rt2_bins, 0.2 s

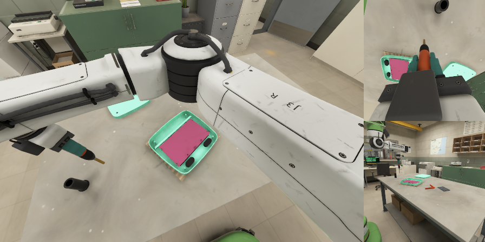R 748 426 1046, 1 -1 -100, 64 77 0, 30. Base. Head -20 56. Camera 509 171 1398, 52 -19 -83, -34 -94 0

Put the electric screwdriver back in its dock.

0 128 128 128 128 128 128 254 123 162 128 128 128
